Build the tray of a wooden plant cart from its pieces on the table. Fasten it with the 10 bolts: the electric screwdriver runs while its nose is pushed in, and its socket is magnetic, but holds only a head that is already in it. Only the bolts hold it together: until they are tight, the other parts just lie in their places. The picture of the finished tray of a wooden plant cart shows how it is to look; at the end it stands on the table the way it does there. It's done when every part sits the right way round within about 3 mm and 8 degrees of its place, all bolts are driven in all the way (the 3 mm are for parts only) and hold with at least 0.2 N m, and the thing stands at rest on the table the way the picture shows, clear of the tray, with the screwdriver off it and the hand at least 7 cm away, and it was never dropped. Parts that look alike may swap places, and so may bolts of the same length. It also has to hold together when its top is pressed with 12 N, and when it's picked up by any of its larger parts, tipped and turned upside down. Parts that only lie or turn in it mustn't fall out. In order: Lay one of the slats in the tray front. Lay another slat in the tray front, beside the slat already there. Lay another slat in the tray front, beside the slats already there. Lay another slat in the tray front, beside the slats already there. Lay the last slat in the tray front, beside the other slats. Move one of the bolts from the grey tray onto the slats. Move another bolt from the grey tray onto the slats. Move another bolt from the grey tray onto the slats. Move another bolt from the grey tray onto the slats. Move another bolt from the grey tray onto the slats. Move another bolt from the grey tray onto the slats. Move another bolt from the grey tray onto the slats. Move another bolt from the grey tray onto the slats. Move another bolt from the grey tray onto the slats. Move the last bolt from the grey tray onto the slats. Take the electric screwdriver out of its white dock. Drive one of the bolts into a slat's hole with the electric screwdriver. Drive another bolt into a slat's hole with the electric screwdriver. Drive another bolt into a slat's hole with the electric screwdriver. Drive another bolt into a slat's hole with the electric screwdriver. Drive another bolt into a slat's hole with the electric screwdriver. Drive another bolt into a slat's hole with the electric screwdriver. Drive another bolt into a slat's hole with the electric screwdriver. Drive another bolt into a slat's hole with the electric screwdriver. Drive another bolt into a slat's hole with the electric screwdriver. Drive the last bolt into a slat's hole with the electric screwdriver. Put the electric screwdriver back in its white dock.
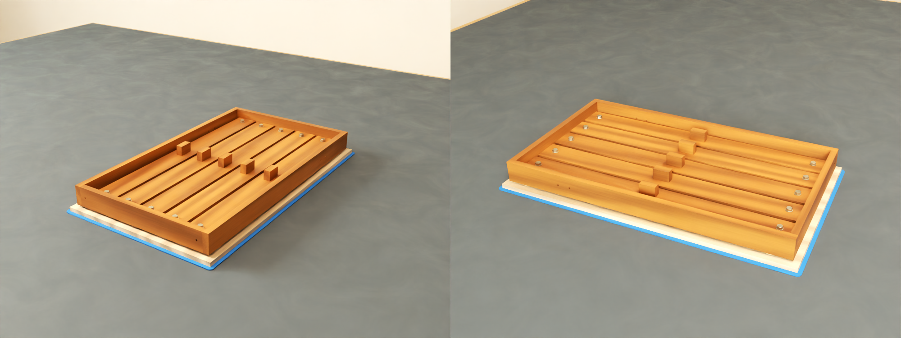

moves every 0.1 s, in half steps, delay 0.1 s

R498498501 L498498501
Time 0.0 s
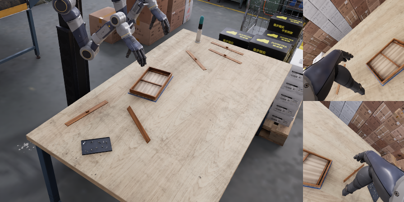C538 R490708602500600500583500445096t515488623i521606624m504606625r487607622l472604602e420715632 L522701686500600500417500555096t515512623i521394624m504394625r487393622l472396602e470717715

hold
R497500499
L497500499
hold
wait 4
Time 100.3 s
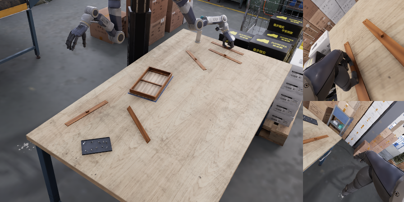C538 R399723656487597479451475417096t515488623i521606624m504606625r487607622l472604602e451736727 L675778790500600500422500563006t517468606i518438607m506455566r490459559l478459554e596721765

L491442486500490500500
L485456469500480500500i500503500
L478476455500472500500
L473488446500468500500
L470492441500466500500t500497500
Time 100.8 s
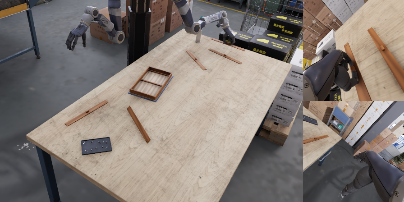C538 R399723656487597479451475417096t515488623i521606624m504606625r487607622l472604602e451736728 L672767783500600501414500551006t518468606i518438608m506455566r490459559l478459554e589726757

L469492439500466500500i501503498
L469492437500466500500
L468494435498466501500t500497499
L467494433498466501500
L469494432499466498500
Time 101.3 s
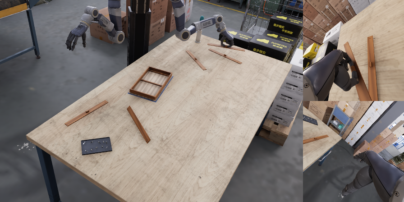C538 R399723656487597479451475417096t515488623i521606624m504606625r487607622l472604602e451736728 L664765766500600501402500521006t518468606i518438607m506455566r490459559l478459554e570734748

L468496430499466498500
L468498430500466500500
L468500430500466500500
L468500430498464501500
L468502430498464501500
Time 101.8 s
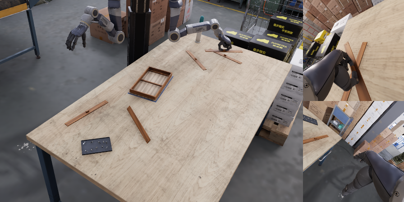C538 R399723655487597479451476416096t515488623i521606624m504606625r487607622l472604602e451736728 L655764746501600501401501490006t518468606i518438607m506455566r490459559l478459554e555736749

L468502430500466500500
L466506432500466500500
L468506435498466501500
L470506438498466501500
L470506438498464501500
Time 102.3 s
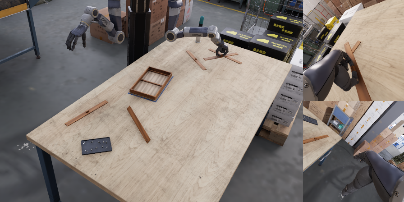C538 R399723655487597479451476416096t515488623i521606624m504606625r487607622l472604602e451736728 L646765727501600501409501458006t518468606i518438607m506455566r490459559l478459554e554736749

L471506440498464501500
L475508445501466502500
L476512451501470502500
L483526466498478501500
L491540482498486501500i500503499
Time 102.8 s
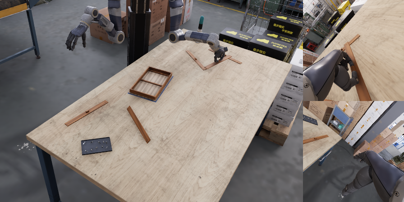C538 R399723655487597479451476416096t515488623i521606624m504606625r487607622l472604602e451736728 L639768711500600501427501431006t518468606i518438607m506455566r490459559l478459554e560735740

L498542494
L500536500
L499526503
L498516501
L500508500
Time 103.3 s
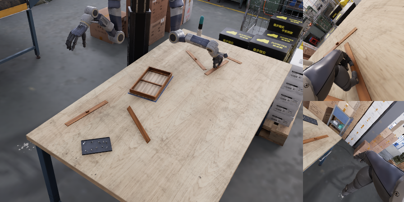C538 R399723656487597479451476416096t515488623i521606624m504606625r487607622l472604602e451736728 L638778709500600501432500427006t518467606i518438608m506455566r490459559l478459554e560735739

hold
hold
hold
hold
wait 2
Lt500498499i500502499
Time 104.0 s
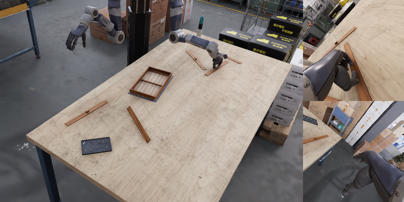C538 R399723655487597479451476416096t515488623i521606624m504606625r487607622l472604602e451736728 L638779708500600501431500427006t518468606i518438608m506455566r490459559l478459554e560735739

L499498503t500499500i500501500
Lt500501500i500499500
Lt500503501i500497500
Lt500504500i500496500
Lt500505501i500495500m500500501r500500501l500500501
Lt500504500m500501504r500501503l500501502
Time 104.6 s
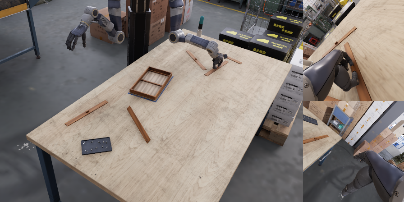C538 R399723655487597479451476416096t515488623i521606624m504606625r487607622l472604602e451736728 L638779709500600501431500427011t517471607i518435608m506455566r490459559l478459554e560735740

Li499498500m500501505r500501505l501502503
Lm500500505r500501505l501501504
Lt500500499m500500504r500500502l501501503
Lm500500503r500500502
Ll500500501
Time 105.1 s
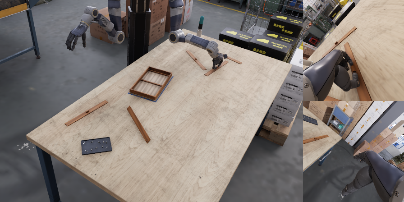C538 R399723655487597479451476416096t515488623i521606624m504606625r487607622l472604602e451736728 L638779709500600501431500427015t518474606i517432608m506456573r490460565l479461559e560735740

Ll500500501
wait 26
L498490501
L498478501
L500468500500504500500
L501462502500508500500
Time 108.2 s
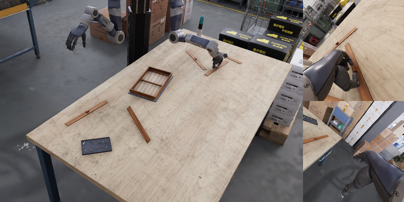C538 R399723655487597479451476416096t515488623i521606624m504606625r487607622l472604602e451736728 L638776709500600501431500427015t518474606i517432608m506456574r490460566l478461559e560735739

L499470503500518500500
L498488501500530500500
L498498501500536500500
L500500500499538498500
L500500500499540498500
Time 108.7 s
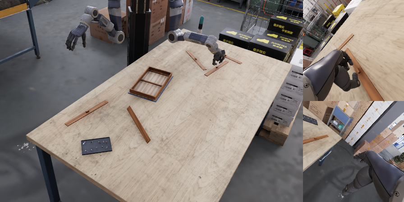C538 R399723656487597479451476416096t515488623i521606624m504606625r487607622l472604602e451736728 L638771708500600501418500443015t518474606i517432608m506456574r490460566l478461559e557736743

L500498500500540500500
L501498502500538500500
L499498503500538500500
L498498501499538498500
L498498501497538499500
